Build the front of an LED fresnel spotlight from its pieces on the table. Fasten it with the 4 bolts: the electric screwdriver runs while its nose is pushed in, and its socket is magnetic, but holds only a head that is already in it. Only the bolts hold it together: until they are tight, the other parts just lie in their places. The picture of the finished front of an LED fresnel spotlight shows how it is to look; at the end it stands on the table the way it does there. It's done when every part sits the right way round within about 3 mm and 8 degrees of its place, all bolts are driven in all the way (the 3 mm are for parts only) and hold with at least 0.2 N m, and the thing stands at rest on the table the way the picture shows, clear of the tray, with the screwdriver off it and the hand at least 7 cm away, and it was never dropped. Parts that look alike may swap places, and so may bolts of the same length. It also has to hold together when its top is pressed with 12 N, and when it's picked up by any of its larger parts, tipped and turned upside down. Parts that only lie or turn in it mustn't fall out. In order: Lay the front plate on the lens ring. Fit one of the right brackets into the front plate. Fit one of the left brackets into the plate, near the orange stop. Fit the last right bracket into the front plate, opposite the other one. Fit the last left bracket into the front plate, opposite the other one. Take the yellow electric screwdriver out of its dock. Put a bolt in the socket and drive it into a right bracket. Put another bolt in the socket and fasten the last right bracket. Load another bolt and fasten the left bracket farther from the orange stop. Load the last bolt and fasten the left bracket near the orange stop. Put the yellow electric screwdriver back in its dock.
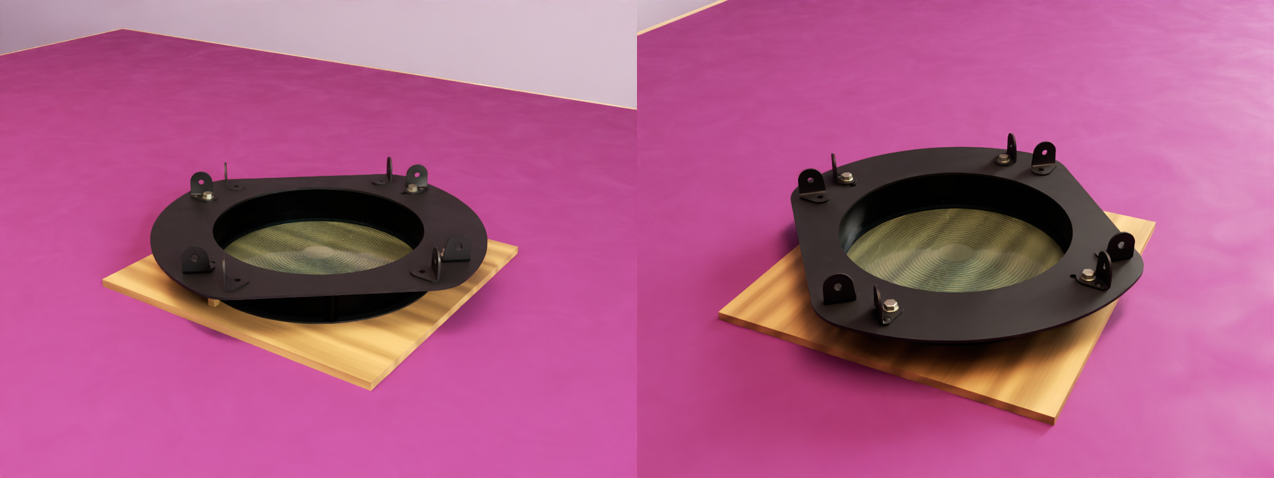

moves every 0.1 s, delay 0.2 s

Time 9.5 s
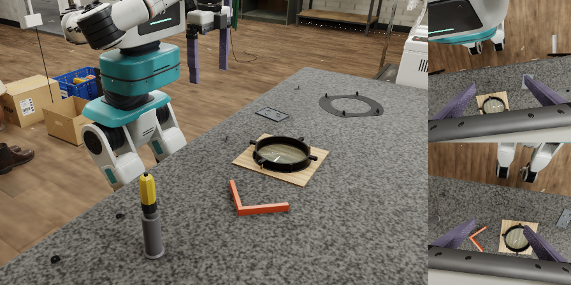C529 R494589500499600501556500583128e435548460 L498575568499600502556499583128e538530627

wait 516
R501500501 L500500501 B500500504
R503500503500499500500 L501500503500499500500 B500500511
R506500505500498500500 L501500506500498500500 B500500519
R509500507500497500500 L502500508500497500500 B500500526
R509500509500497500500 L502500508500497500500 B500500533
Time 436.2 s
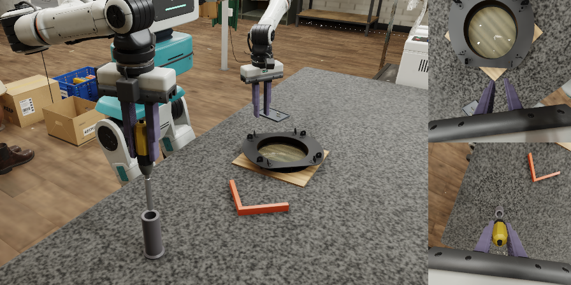C529 R465593404500600501596500473029e403545443 L537639537505600499406505467025e556549605

R500498500
hold
hold
hold
hold
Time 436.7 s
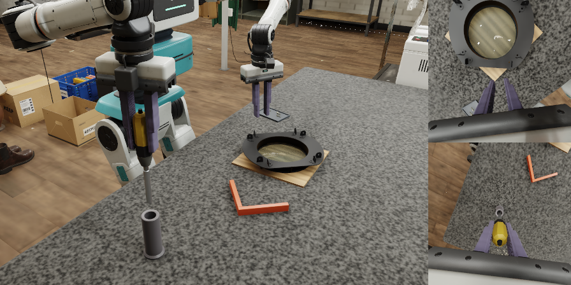C529 R464591404500600501596500473029e404545443 L537639537505600499406505467025e556549605

hold
R502499501 L501500501 B500500505
R509499502500498500500 L502500506500498500500 B500500517
R522499504500496500500 L505500513500496500500 B500500532
R533498508499495500500 L507500519500495500500 B500500547
R536498510499494500500 L507501522500494500500 B500500558
R533499511499494500500 L505500521500495500500 B500500566
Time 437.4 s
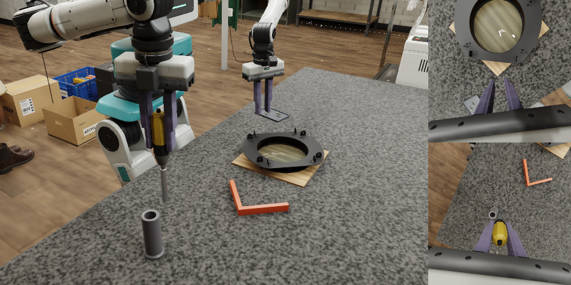C529 R482591407500600502598500483029e422544441 L540639547505600500410505457025e553549621

R525499511500496500500 L503500517500496500500 B500500570
R516499509500497500500 L501500512500497500500 B500500571
R508499505 L499500507500498500500 B500500568
R500499499 L499500500 B500500562
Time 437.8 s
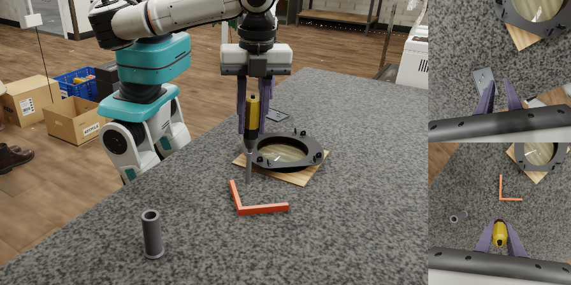C529 R527591427499600501599501510029e461543445 L545639577505600501425505434025e540549651

R492499494500502499500 L500500494500501500500 B500500553
R485499488500503499500 L501500488500503500500 B500500541
R478499482500504500500 L502499483501505500500 B500500527
R473499477500506500500 L503499479501506500500 B500500512
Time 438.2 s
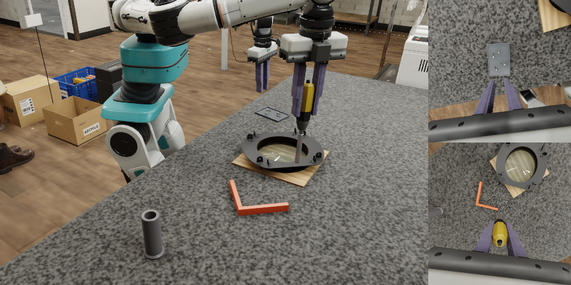C529 R552591445500600501596500527029e479544449 L543639596505600501438504422025e527549666

R471499476500506500500 L503500477500506500500
R475499480501505500500 L502500481500505500500
R484499488501503500500 L501500488500503500500
R493499496 L501500495
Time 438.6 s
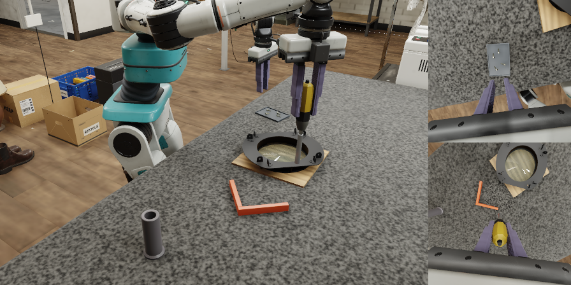C529 R545591439500600501597500523029e471545444 L544639591505600502434505425025e529550659

R498499500
R499499500499501500500 L500500499500501500500
hold
L500500500
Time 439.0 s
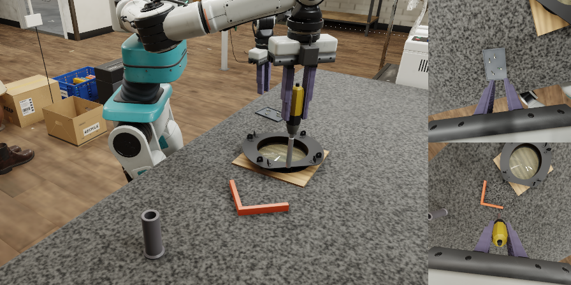C529 R542591437500600501598500521029e469545444 L544639589505600502432505426025e529550658

hold
L500500500
hold
hold
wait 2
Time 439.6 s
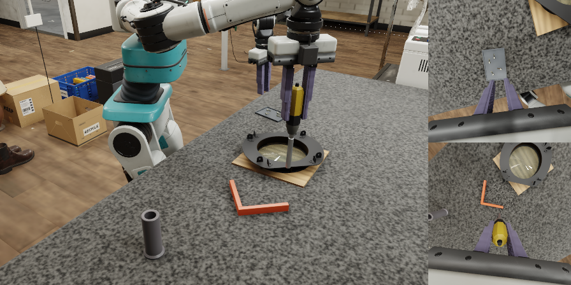C529 R542591437500600500598500520029e469545444 L544639588505600502432505427025e529550658

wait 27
R500499501 L500500500500501500500
R499499506501501500500 L500501500500503500500
R498499513502502500500 L501502500500507500500
R496498523504503500500 L502503500501513501500
R495497532506505500500 L503503500501519501500
R494497541508507500500 L503505499501523501500
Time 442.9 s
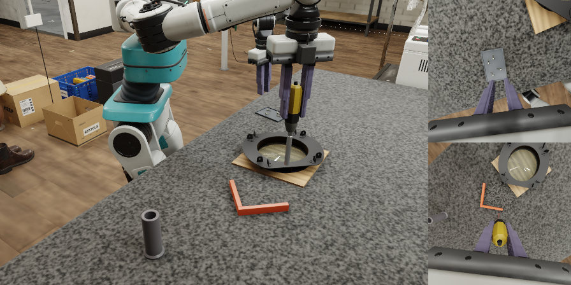C529 R541591442500600503598499517029e468545443 L544640588504600502424505435025e529551657

R493497548509507500500 L504506499501526501500
R493496550509507500500 L503506498500527501500
R494496550510508501500 L503506498500527501506
R494495550510508501500 L504505499501527501500
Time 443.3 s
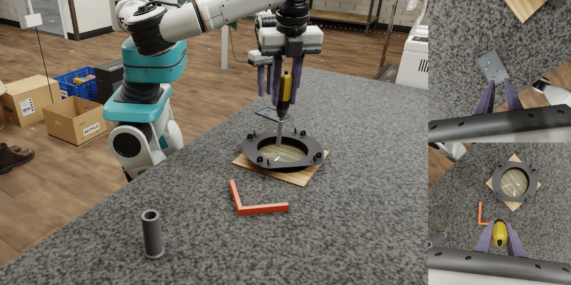C529 R538590461502599515600497507029e466547442 L546642588503600502405503468025e529552656

R493494550510508501500 L504505499501528501515
R493494551510508501500 L503505499500528501500
R494494551510507501500e500498500 L503506498500527501500
R495494551510507502500 L503506498500527501500
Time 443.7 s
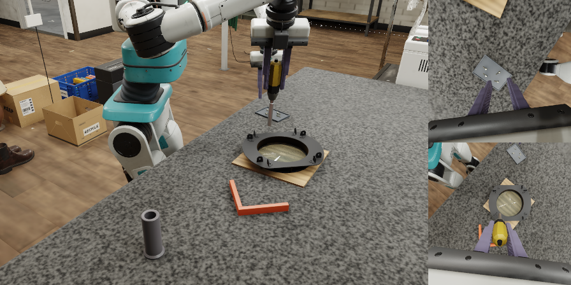C529 R535588483503596528600499494029e465548442 L547644587502600501400502509040e530553655

R495494550510507502500 L503507498500528501500
R496494550510507502500 L503507500500528501500
R496494548510507502500 L503505500500527501500
R496494542508506502500 L504505499500527501500
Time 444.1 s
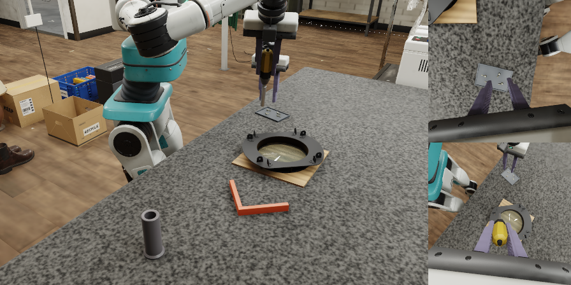C529 R533586504504591541599503484029e467547443 L549647587500600501413500549040e530554654

R496494534507505502500 L504505499500527501500
R498496524505504501500e504497502 L503505499500524500500
R499498515504502501500 L503504499500520500500
R499498508 L502503499500514500500
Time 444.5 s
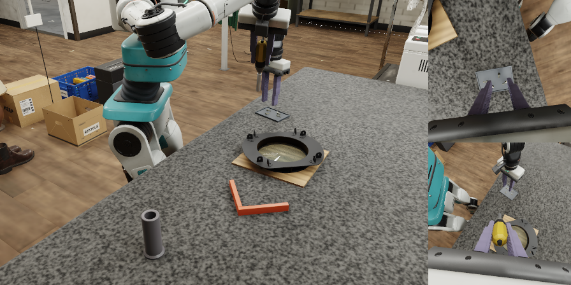C529 R532585519505587549597508476029e470547444 L551649586499600500438499579040e530555653

R500499502 L500502499500509500500
L500501500
hold
hold
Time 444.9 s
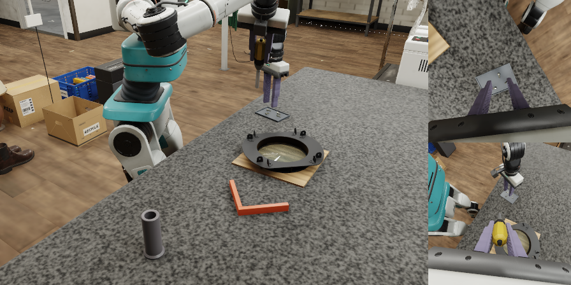C529 R531584521504586550597509476029e471547444 L551650586499600501451499587040e530556653

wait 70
L500500500500500500470
L500501500
L500502500
L500505500
L500507499500500501500
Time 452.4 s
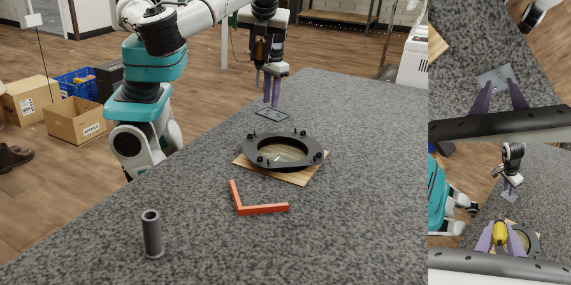C529 R531584521504586550597509476029e471547444 L551651586499600501451499587040e530556653

L500510499
L499513499
L499513500
L499511500
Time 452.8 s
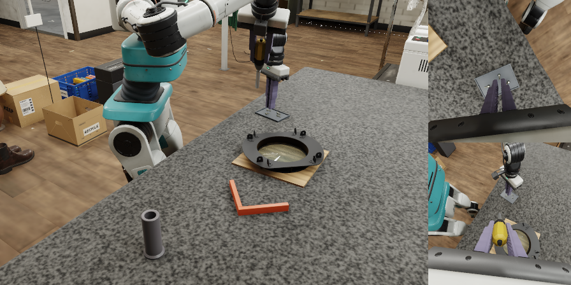C529 R531584521505586550597509476029e471547444 L551655586498600501451498587009e530559651

L500510500
L500508500
L500505499
L500503499
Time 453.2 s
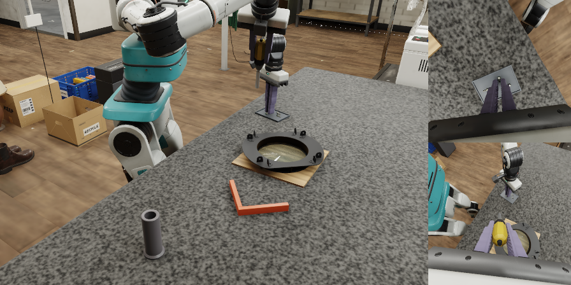C529 R531584521504586550597509476029e471547444 L551660586498600501451498587009e530561651

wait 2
L500499500500500500491
hold
L500500500
hold
